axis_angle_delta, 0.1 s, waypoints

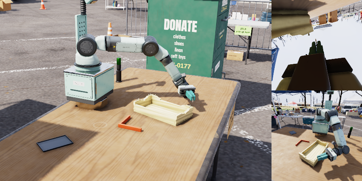R 611 113 105, 58 -81 -11, 81 58 0, 6. Camera 987 -1631 770, -37 87 -34, 92 39 2

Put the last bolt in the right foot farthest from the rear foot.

position: -0.4 -0.4 -0.1; rotation: 0.84 -0.19 0.50 0.3; gripper: 0.0
